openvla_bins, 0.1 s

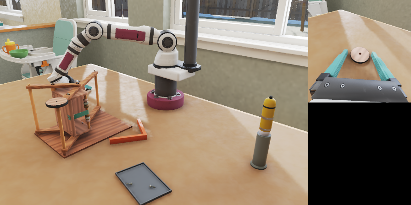R -381 -81 1413, 21 9 97, 97 10 -22, 76. Camera 1261, 0 -92 -40

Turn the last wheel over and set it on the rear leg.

128 128 128 128 128 128 234
